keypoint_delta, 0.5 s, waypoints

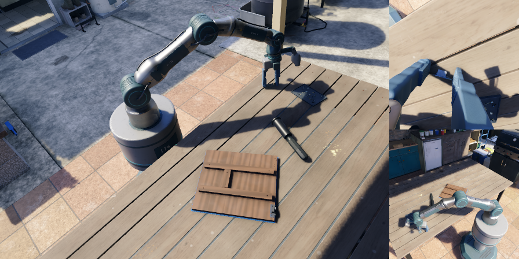R 284 996 1227, 6 99 -14, 100 -5 7, 50. Base. Camera 1770, -11 72 69, 99 15 0

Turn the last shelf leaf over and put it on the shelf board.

R501478484508503535489503532 B500500500
